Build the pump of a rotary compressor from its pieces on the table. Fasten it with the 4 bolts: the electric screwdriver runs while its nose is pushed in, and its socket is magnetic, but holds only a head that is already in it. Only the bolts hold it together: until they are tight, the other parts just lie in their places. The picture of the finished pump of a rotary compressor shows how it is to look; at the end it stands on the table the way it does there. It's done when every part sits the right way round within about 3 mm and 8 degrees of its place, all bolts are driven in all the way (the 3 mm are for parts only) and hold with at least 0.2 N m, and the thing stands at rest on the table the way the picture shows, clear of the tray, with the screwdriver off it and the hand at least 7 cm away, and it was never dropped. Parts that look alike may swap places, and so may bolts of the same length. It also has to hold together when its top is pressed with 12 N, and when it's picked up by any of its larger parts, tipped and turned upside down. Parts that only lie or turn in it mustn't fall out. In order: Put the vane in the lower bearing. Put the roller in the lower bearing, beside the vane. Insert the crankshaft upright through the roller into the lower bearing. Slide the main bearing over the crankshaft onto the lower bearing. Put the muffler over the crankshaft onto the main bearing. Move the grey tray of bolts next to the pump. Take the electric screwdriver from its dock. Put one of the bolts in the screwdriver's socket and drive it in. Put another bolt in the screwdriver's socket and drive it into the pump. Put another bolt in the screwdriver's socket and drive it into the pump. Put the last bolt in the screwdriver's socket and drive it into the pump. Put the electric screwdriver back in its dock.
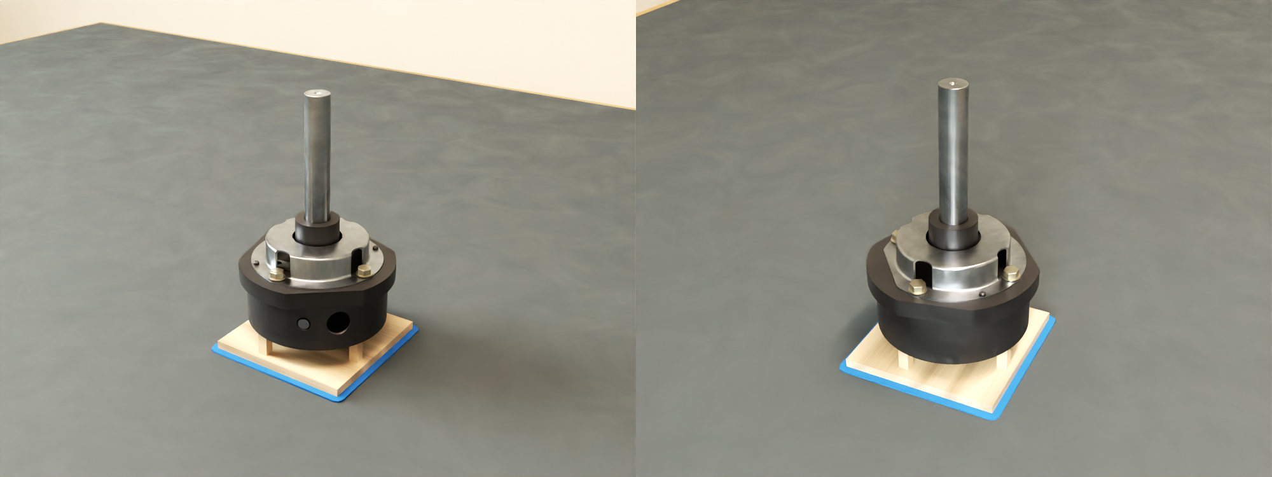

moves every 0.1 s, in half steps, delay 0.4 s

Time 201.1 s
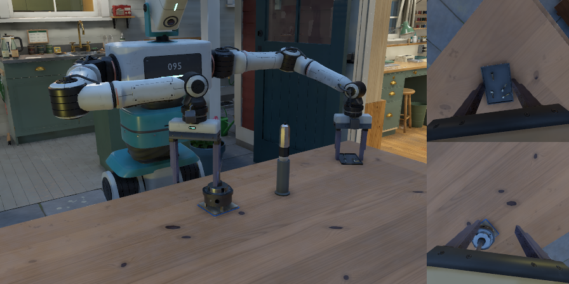C518 R488608501499600498402499522100e417544482 L631633612500600500600500491078e577542660

R426494438503488499500 L462462482
R426498438500488500500 L448466474
R425498436500488500500 L430472466
R424498433500488500500 L417472460
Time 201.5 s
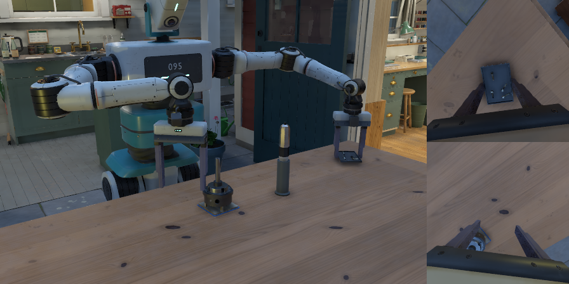C518 R478607491499600498401499516100e406544481 L629630612500600501600500492078e577542661

R424498433500490500500 L409472459
R427498436499490502500 L407474458
R436498442499490502500 L406480460
R445498450500492500500 L406484465
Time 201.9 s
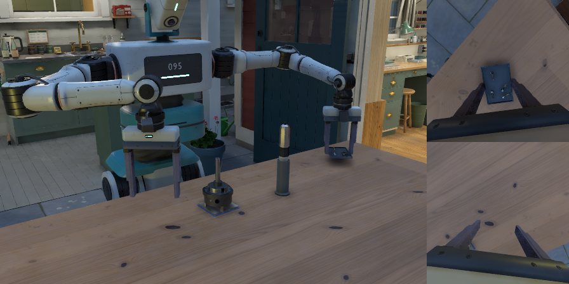C518 R460606475500600499400500506100e385544485 L614624605501600501600499492078e573541667

R459498463500494500500 L406482465
R473498477500496500500e486490507 L406480460
R488498488 L406478456e519506471
Re497496501 L405478457
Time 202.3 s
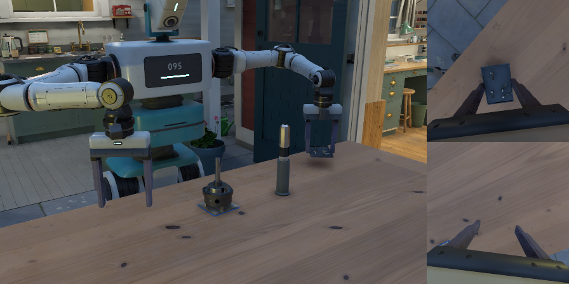C518 R445606463500600500400500498100e375543488 L593620596501600501600499492078e573540668

L404480459e526514455
R500498500 L403478457
L404480459
L411478460e529500421
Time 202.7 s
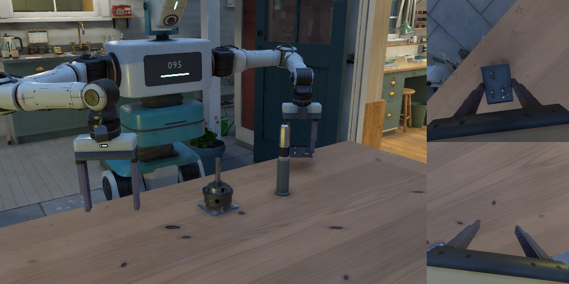C518 R442606459500600500400500496100e373543489 L575617589501600501600499492078e575540664

L414482461499498502500
L415484459499496502500e523498401
L413484459499494502500
L412480456500494500500
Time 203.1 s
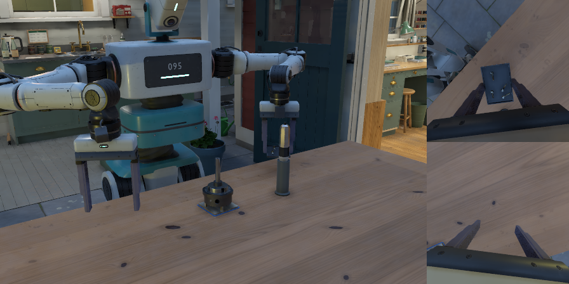C518 R442605459500600500400500497100e373543489 L552613579501600501600500492078e583543646

L411480453500494500500
L413484450499492502500e483494371
Re497492501 L414484446499490502500
L416484442499490502500
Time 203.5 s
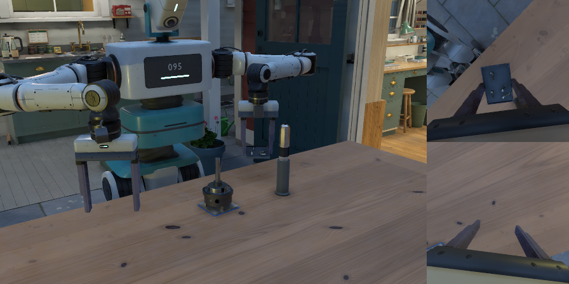C518 R442605459500600500400500497100e373543489 L533610570500600501600500496078e586543621

L416488442499492502500
L417494441500492500500
L418496437498492499500
L422498434497492501500
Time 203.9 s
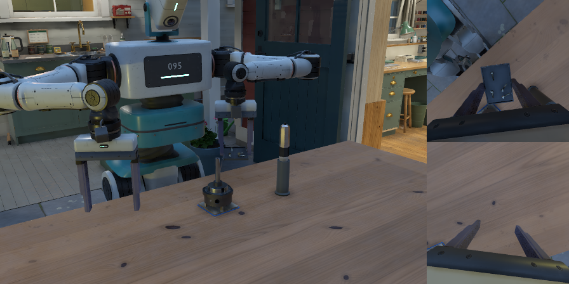C518 R442605459500600500400500497100e373542489 L514608558500600501600500503078e580541592

L423502435499494502500
L425508436499494502500
L429516433497494501500
L435522429497494501500
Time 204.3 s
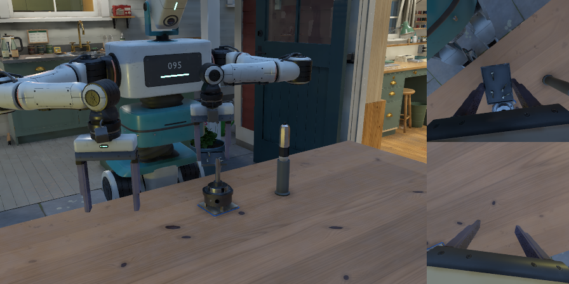C518 R442605459500600500400500497100e373542489 L496608544501600501600499509078e566542570

L441528425497494501500
L448532423497496501500
L455540427497498501500
L462548432497498501500
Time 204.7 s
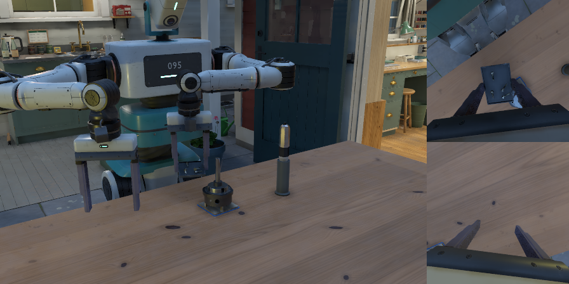C518 R442605459500600500400500497100e373542489 L482611531500600502599499513078e553543560

L470546442
L477540451497498501500
L484530465
L491522481
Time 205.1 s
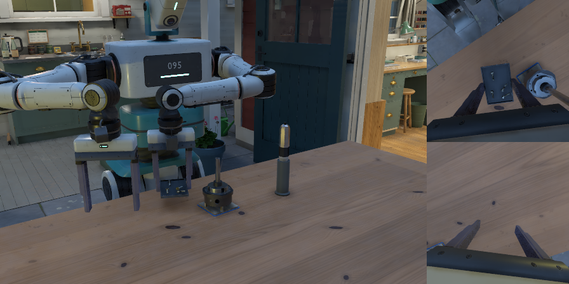C518 R442605459500600500400500497100e373542489 L470621516500600502599500516078e537548552

L498512490
L502504496500500500500
hold
hold
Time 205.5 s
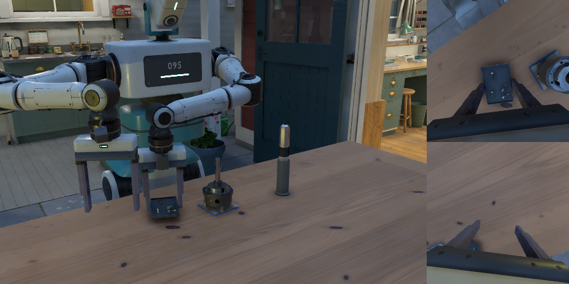C518 R442605459500600500400500497100e373542489 L465630507500600501598500518078e527553549

L500496500
hold
hold
hold
L499498502
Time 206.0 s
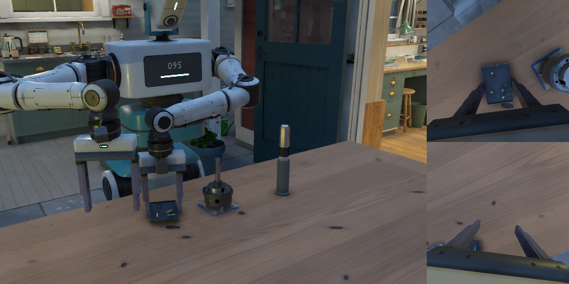C518 R442605459500600500400500497100e373542489 L465632506500600501598500517078e525554549

L499500502
L500502500
L500502500
L498502499
L500494500
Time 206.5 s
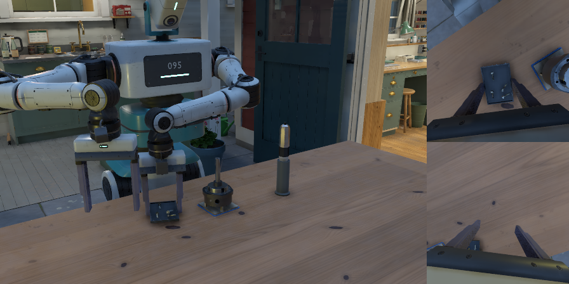C518 R442605459500600500400500497100e373542489 L465632506500600501598500517078e525554549

hold
hold
hold
hold
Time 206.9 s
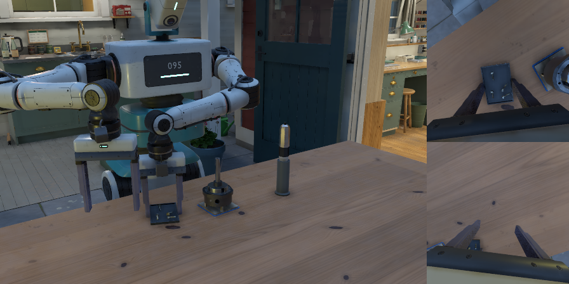C518 R442605459500600500400500497100e373542489 L465633506500600501598500518078e525555549

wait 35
L498500499500500500514
hold
hold
hold
L501500503
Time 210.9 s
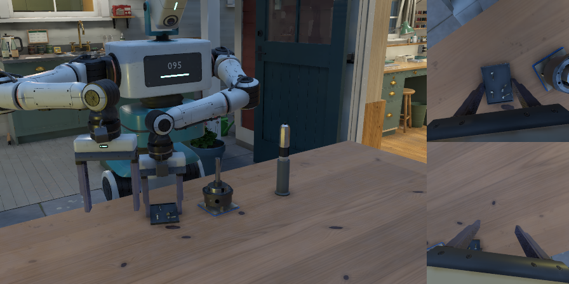C518 R442605459500600500400500497100e373542489 L465633506500600501598500517078e525555549

L501496503
L503488499
L505478498
R500500500500498500520 L510468498
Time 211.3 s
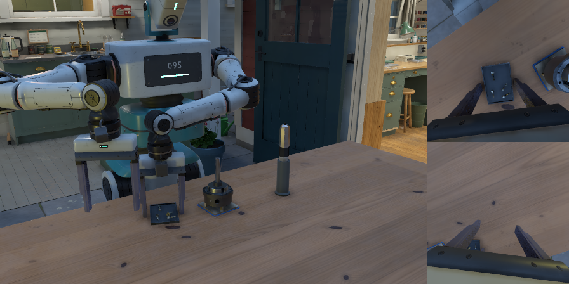C518 R442605459500600500400500497100e373542489 L465633506500600501598500517092e525555549

R504500506500492500500 L522456494499500502500
R508502512500486500500 L535446489499500502468
R512506523500474500500 L547438485501500503500
R515510530500460500500 L555432482501500503500
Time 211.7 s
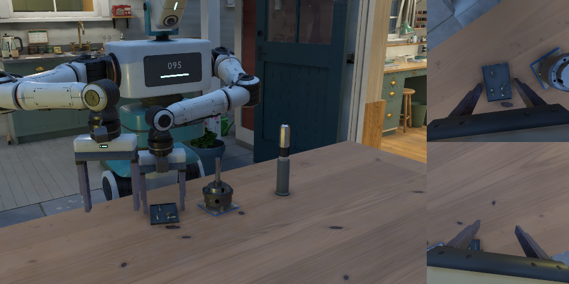C518 R442605459500600500400500496100e373542489 L465630506500600501598500517092e526553549

R518514538500450500500 L564430484501500503500
R522516546500442500500 L567432485500500504500
R525518548500440500500 L571430482500498504500
R525516548500438500500 L573430481500496504500
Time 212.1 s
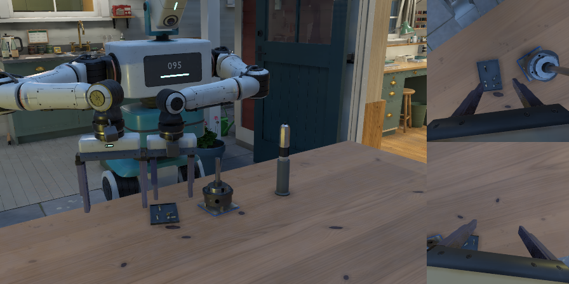C518 R444607464500600500403500476120e373543489 L476615502498600501598502517062e535546550

R523516547500438500500 L573434481500496504500
R523516547502438501500 L577438483502494505500
R523516547502438501500 L579444484501490507500
R523516547501440498500e518500493 L581450484501486509500
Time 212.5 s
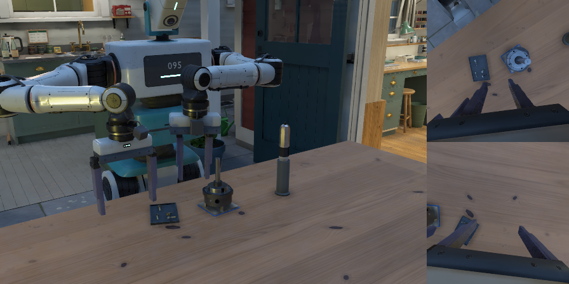C518 R449610474500600499424499436120e376545488 L491599498494600500598506519060e545538555

R523514547501440498500 L583454490502480510500
R524512545500438500500 L584458497504476510500
R524514545502438501500 L586468506504470510500
R522516544502438501500 L591484517505466513500
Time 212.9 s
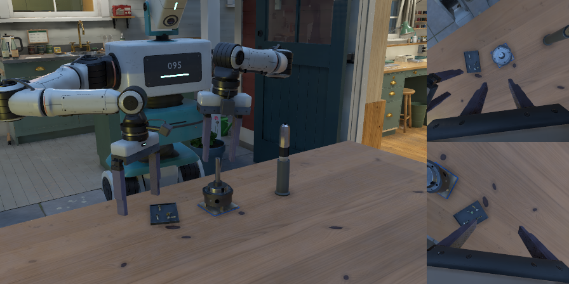C518 R454614483500600499457499410120e379546487 L506588495489599500596510524060e550534558

R522514544500440500500 L590496523507462514500
R522512546501442498500 L589504531509460515500
R518510538501450498500 L585506541511460515500
R515508532500460500500 L584506549513460516500
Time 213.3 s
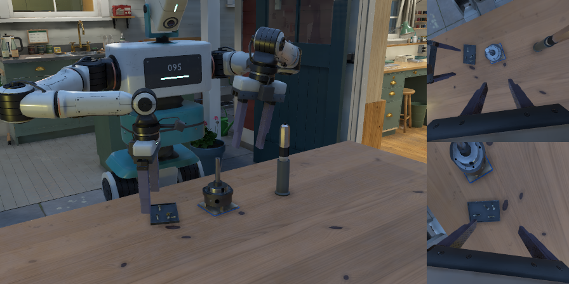C518 R459617494500600500503500400120e384547485 L525580495481598500588518544060e558532564

R512506523500472500500 L579508553514462517500
R509506515500482500500 L575512558514464517500
L568518566514464517500
R502500501502498501500 L562524570517464520500
